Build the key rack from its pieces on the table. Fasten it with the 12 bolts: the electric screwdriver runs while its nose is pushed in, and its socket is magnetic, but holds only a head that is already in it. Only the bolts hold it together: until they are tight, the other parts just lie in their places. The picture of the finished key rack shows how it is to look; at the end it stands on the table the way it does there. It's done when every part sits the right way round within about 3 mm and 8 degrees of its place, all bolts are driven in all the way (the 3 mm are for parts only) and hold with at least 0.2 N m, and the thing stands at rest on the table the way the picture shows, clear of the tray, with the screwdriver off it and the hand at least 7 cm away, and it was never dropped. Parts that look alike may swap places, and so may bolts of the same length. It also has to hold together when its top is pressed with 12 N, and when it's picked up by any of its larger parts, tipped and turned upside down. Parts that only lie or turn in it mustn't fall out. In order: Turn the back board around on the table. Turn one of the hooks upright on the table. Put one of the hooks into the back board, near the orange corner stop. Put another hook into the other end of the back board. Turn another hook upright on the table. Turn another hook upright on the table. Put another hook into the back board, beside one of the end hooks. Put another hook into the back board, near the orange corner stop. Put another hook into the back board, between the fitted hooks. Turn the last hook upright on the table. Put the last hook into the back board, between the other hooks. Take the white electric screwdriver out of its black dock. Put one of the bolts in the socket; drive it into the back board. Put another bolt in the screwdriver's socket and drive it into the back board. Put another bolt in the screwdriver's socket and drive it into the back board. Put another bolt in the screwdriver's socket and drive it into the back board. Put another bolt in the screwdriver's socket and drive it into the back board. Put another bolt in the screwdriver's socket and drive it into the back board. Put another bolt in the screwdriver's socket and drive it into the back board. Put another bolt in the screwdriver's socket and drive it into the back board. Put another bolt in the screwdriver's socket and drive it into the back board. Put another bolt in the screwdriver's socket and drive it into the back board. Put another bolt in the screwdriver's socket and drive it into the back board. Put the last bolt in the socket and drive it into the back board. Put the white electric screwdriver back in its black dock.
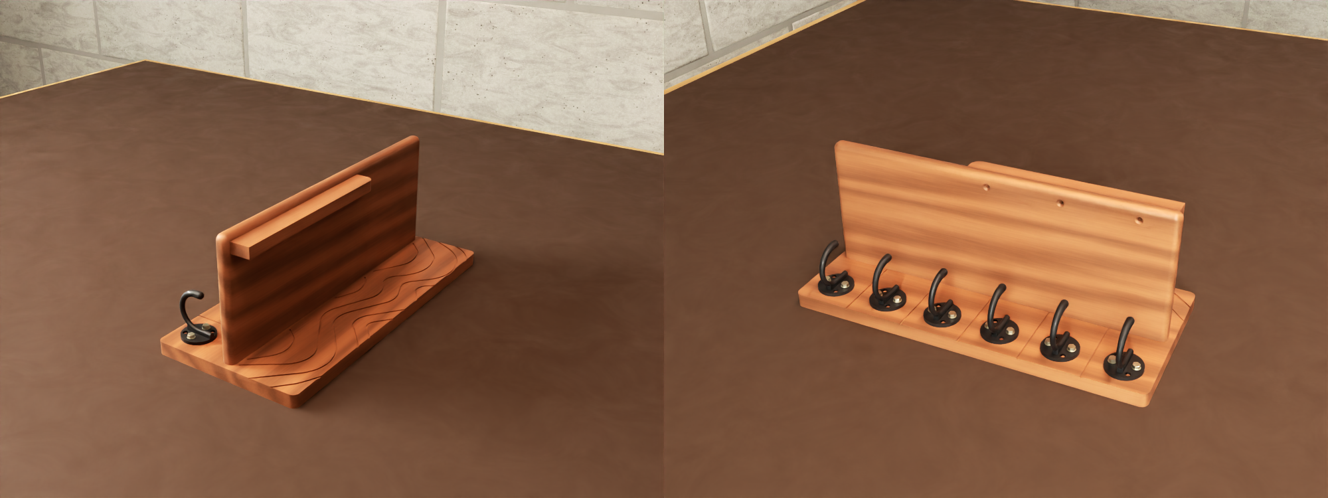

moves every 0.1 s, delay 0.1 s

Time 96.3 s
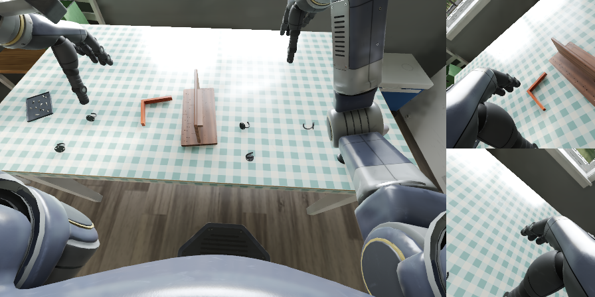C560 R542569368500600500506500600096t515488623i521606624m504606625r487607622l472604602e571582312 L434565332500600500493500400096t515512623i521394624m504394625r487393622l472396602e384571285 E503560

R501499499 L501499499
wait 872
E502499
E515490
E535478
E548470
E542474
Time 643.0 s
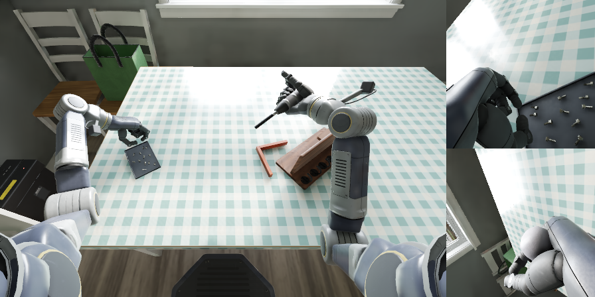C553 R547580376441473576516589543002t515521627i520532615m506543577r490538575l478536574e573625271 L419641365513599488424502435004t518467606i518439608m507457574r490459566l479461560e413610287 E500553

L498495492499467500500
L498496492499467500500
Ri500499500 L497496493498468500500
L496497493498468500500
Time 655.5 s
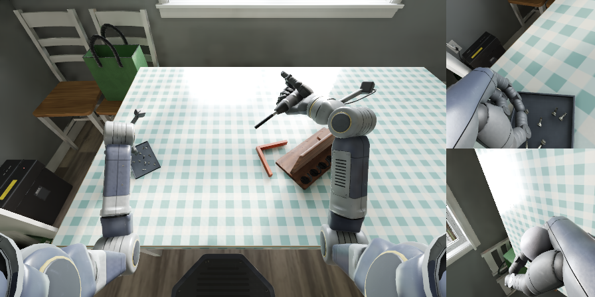C553 R547581376441473576516589543001t515522627i520532615m506543577r490538575l478536574e573625271 L413644355512598514592495460000t518461606i520449608m507457567r490459559l479460554e436629267 E500553

hold
Lt500498500
hold
hold
Rt501507500
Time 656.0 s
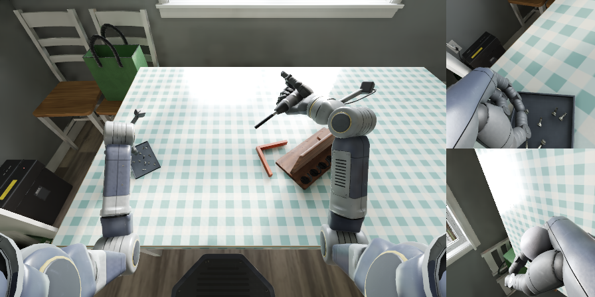C553 R547581376441473576516589543001t514522627i520532615m506543577r490538575l478536574e573625271 L413644355512598514592495460000t518461606i520449608m507457567r490459559l479460554e436629267 E500553

Li500504497
hold
hold
hold
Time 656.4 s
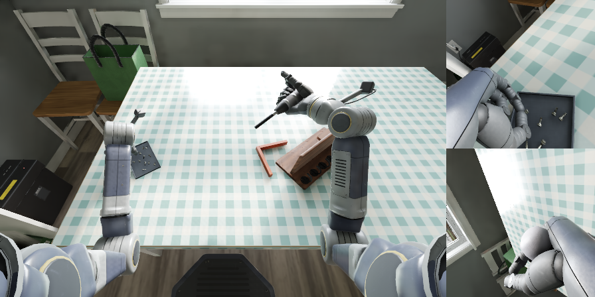C553 R547581376441473576516589543002t515521627i520532615m506543577r490538575l478536574e573625271 L413644355512598514592495460000t518461606i519449608m507457567r490459559l479460554e436629267 E500553

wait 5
L500496499
L502491498
L509486496501502497500
L519484493502505494500
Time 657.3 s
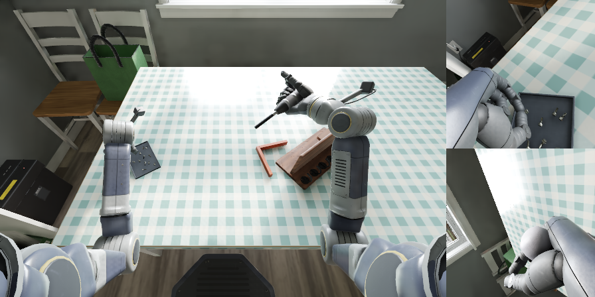C553 R547581376441473576516589543002t515521627i520532615m506543577r490538575l478536574e573625271 L414641355512598515592495460000t518461606i519449608m507457567r490459559l479460554e435629268 E500553

L528484490503507491500
L535487488504509489500
L539488488504510488500
L541489488503510488500
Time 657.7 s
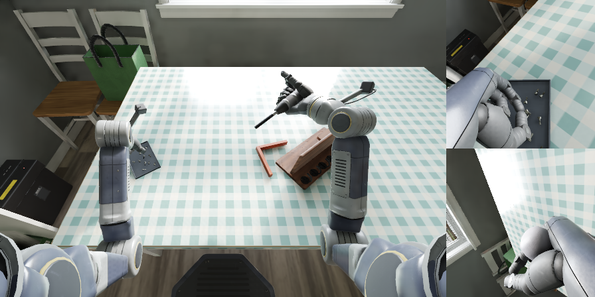C553 R547580376441473576516589543002t515521627i520532615m506543577r490538575l478536574e573625271 L428635351528595517585484449000t518461606i519449608m507457567r490459559l479460554e437630266 E500553

L541490489503510488500
L541492490503510487500
L541491489502510487500
L542489487501510487500
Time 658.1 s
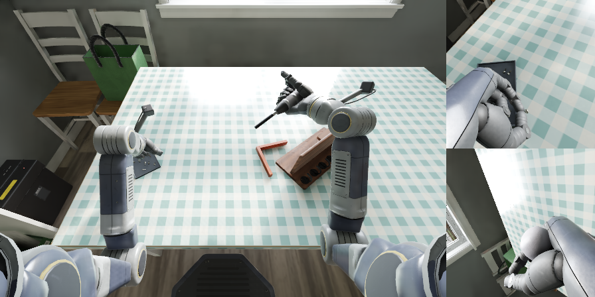C553 R547581376441473576516589543002t515521627i520532615m506543577r490538575l478536574e573625271 L447631346547587516572472437000t518461606i519449608m507457567r490459559l479460554e440631262 E500553

L542490487501510487500
Rt501508499 L542491489501510487500
L542492490500509486500
L542492490499509487500
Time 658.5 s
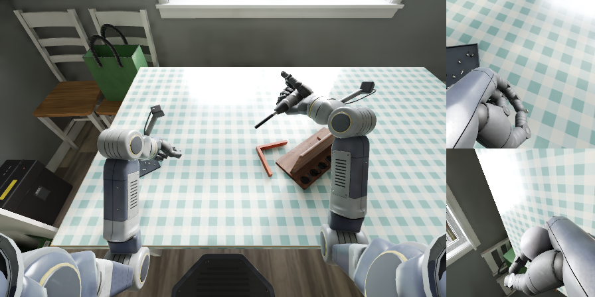C553 R547581376441473576516589543001t515522627i520532615m506543577r490538575l478536574e573625271 L466626341564576508556461427000t518461606i519449608m507457567r490459559l479460554e442631261 E500553

Rt501506500 L542492489499510487500
L543491490499510487500
L542490490499510487500e499499503
L542489490499510488500
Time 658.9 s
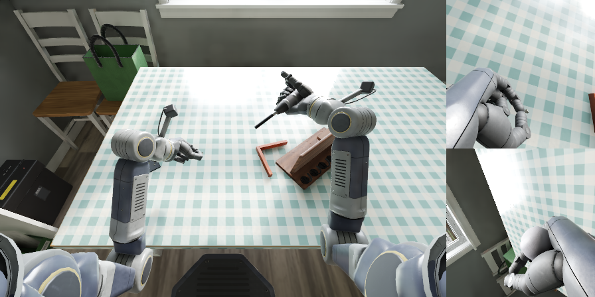C553 R547581376441473576516589543002t515521627i520532615m506543577r490538575l478536574e573625271 L486622336578562497536450421000t518461606i519449608m507457567r490459559l479460554e443632260 E500553

L541490491498509488500
L541490492497509488500
L537489496498507490500
L531489501498505493500
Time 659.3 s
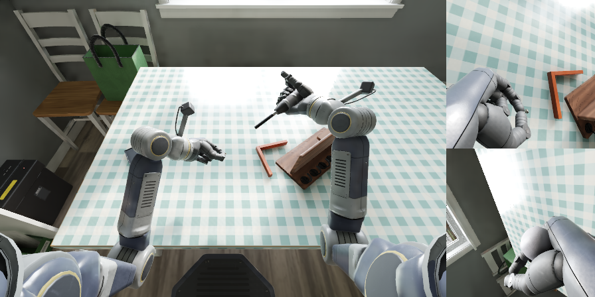C553 R547581376441473577516589543002t515521627i520532615m506543577r490538575l478536574e573625271 L504617332586547483515443419000t518461606i519449608m507457567r490459559l479460554e444631263 E500553

L522490503499503496500
L513491504
L505494503
hold
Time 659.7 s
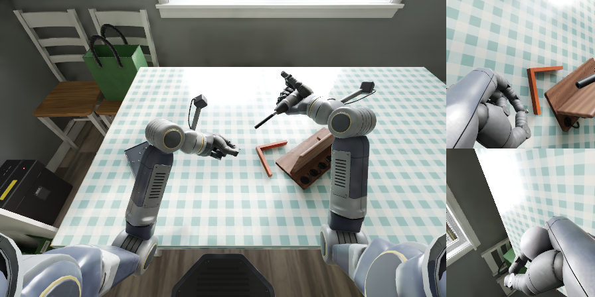C553 R547581376441473577516589543002t515521627i520532615m506543577r490538575l478536574e573625271 L513613334588543479510441420000t518461606i519449608m507457567r490459559l479460554e445629269 E500553

L499499499
hold
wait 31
Lt499498499
hold
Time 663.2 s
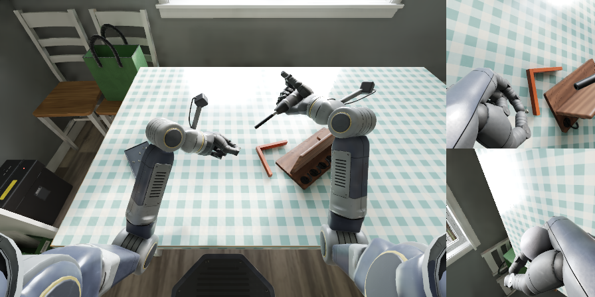C553 R547581376441473576516589543002t515521627i520532615m506543577r490538575l478536574e573626271 L513613334588543479510441420000t518461606i519449608m507457567r490459559l479460554e445629270 E500553

hold
hold
hold
hold
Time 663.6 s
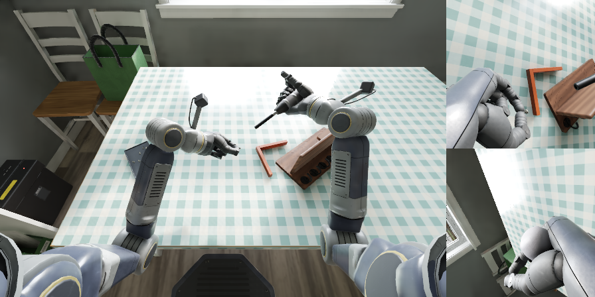C553 R547581376441473576516589543002t515521627i520532615m506543577r490538575l478536574e573626271 L513613334588543479510441420000t517461606i519449608m507457567r490459559l479460554e445629270 E500553

hold
Rt500507500
hold
hold
hold
Lt500498499
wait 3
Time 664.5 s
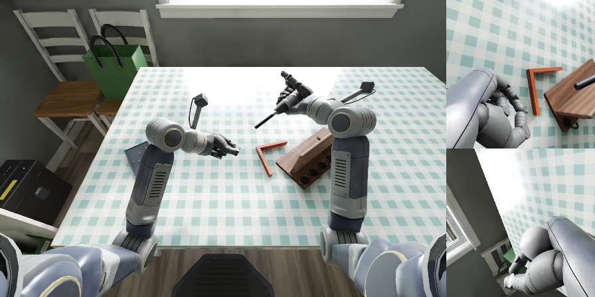C553 R547581376441473576516589543003t515520627i520532615m506543577r490538575l478536574e573626271 L513613334588543479510441420000t517461606i519449608m507457567r490459559l479460554e445629270 E500553

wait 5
R496499496499501496500
R491500493497502491500t501508499
R485499492494503483500
R481497492492505475500
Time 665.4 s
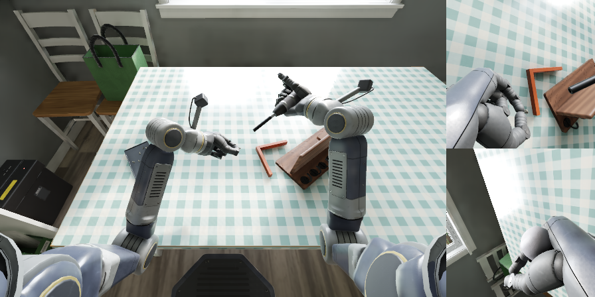C553 R544581374441481578525588541001t515522627i520532615m506543577r490538575l478536574e573625271 L513613334588543479510441420000t517461606i519449607m507457567r490459559l479460554e445629270 E500553

R477502490492506474500
R474509488493506478500
R477511488495504487500
R484509490t500505500
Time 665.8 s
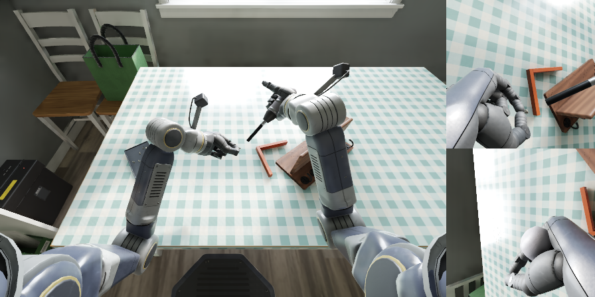C553 R534585370445509583557577529000t515523626i520532615m506543577r490538575l478536574e573621281 L513613334588543479510441420000t517461606i519449607m507457567r490459559l479460554e445629270 E500553

R492505493499500499500
R497501497
L500499499
hold
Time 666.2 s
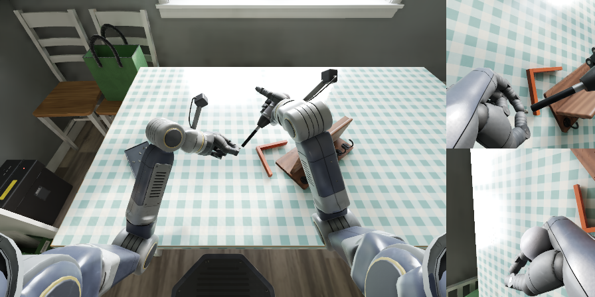C553 R531587368446510584558576528002t515521627i520532615m506543577r490538575l478536574e571622280 L513613334588543479510441420000t517461606i519449607m507457567r490459559l479460554e445629270 E500553

hold
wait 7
Lt501498499
hold
hold
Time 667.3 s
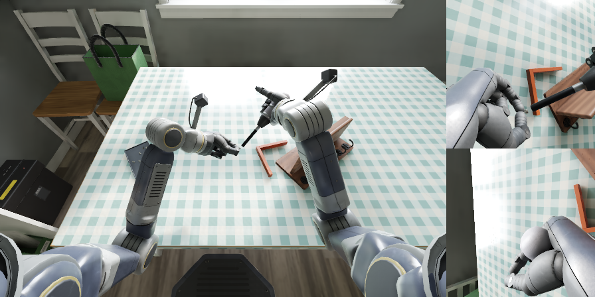C553 R531587368446510584558576528002t515521627i520532615m506543577r490538575l478536574e571622280 L513613334588543479510441420000t517461606i519449607m507457567r490459559l479460554e445629270 E500553

hold
hold
hold
hold
hold
hold
hold
hold
hold
Ri501498499
hold
hold
hold
hold
hold
hold
Rt501507500
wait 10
Ri500499499
hold
hold
Lt500498500
hold
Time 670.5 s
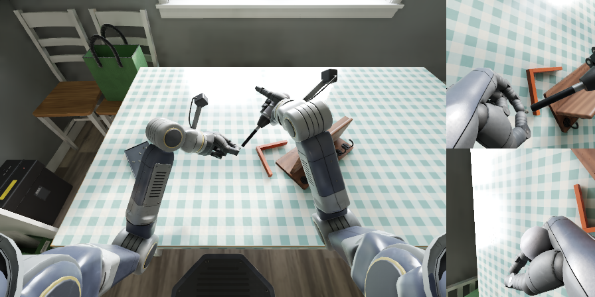C553 R531587368446510584558576528002t515521627i520532615m506543577r490538575l478536574e571622280 L513613334588543479510441420000t518462606i519449607m507457567r490459559l479460554e445629270 E500553

hold
Lt500498499
hold
hold
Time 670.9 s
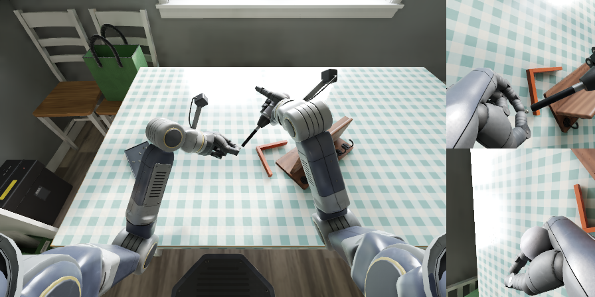C553 R531587368446510584558576528002t515521627i520532615m506543577r490538575l478536574e571622280 L513613334588543479510441420000t518461606i519449607m507457567r490459559l479460554e445629270 E500553

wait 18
Rt500507499
hold
hold
hold
hold
hold
R499499498
R497500497
R496500497
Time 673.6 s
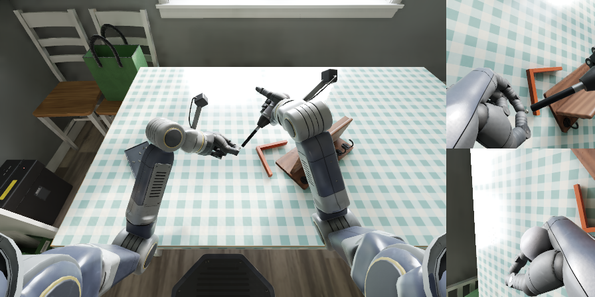C553 R531587368446510584558576528000t515523626i520532615m506543577r490538575l478536574e571622280 L513613334588543479510441420000t518461606i519449607m507457567r490459559l479460554e445629270 E500553

R497500498
R498500498e503499501
hold
R499499499
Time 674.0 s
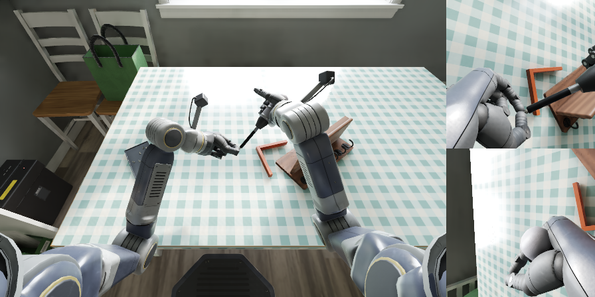C553 R530588368446510584558576528000t515523626i520532615m506543577r490538575l478536574e571622280 L513613334588543479510441420000t518461606i519449607m507457567r490459559l479460554e445629270 E500553

hold
hold
hold
R499498498
hold
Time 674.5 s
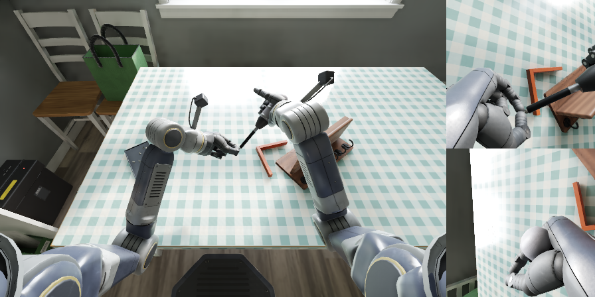C553 R530588368446510583558576528000t515523626i520532615m506543577r490538575l478536574e571622280 L513613334588543479510441420000t518461606i519449607m507457567r490459559l479460554e445629270 E500553

R500498498
R500499498
R500500499
R499500500
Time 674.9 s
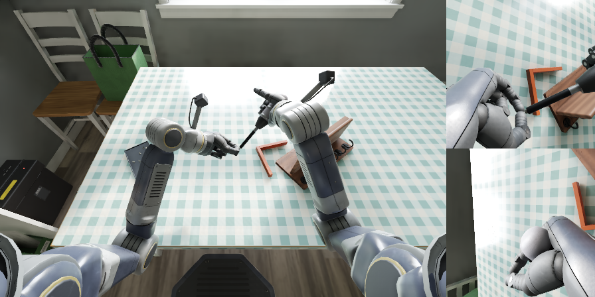C553 R530588368446510584558576528000t515523626i520532615m506543577r490538575l478536574e571622280 L513613334588543479510441420000t518461606i519449607m507457567r490459559l479460554e445629270 E500553

hold
R498498499
R499498498
hold
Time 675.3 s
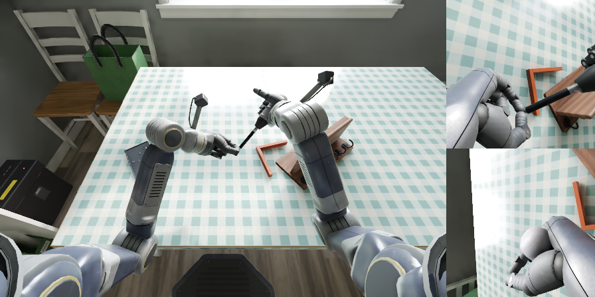C553 R530588368446510583558576528000t515523626i520532615m506543577r490538575l478536574e571622280 L513613334588543479510441420000t518462606i519449607m507457567r490459559l479460554e445629270 E500553

R500500498i501498499
R499500498
L500500499t500497498i500501500m500499500
hold
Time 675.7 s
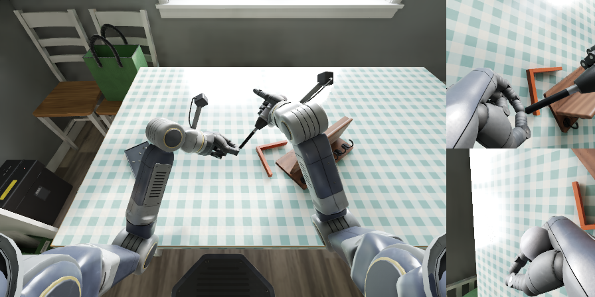C553 R530588367446510583558576528000t515523626i520532615m506543577r490538575l478536574e571622280 L513613334588543479510441419000t518461606i520450606m507457567r490459559l479460554e445629270 E500553

L500499499
hold
hold
hold
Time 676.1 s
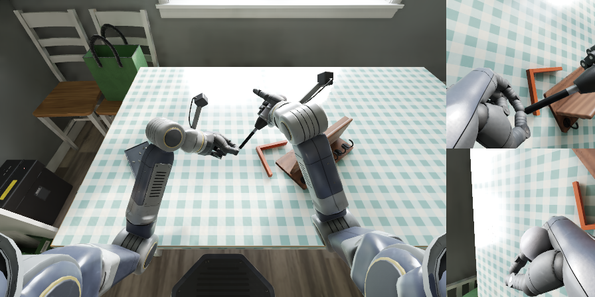C553 R529588367446510583559576529000t515523626i520532615m506543577r490538575l478536574e571622280 L513613334588543479510441420000t518461606i520450606m507456566r490459559l479460554e445629270 E500553

hold
Rt501505500
hold
hold
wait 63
